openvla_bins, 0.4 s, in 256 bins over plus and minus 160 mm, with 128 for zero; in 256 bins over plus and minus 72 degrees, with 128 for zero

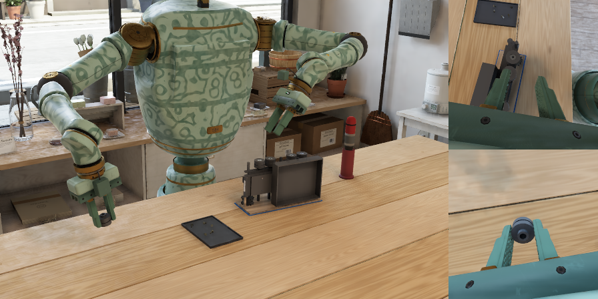R -284 162 1362, 15 90 41, 74 -37 55, 29. L 140 -58 1633, -53 84 -8, -46 -21 86, 37. Base. Camera 680, 1 -95 -32

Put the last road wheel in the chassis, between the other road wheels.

182 81 165 144 136 106 44 133 88 139 97 113 173 106 128 128 128
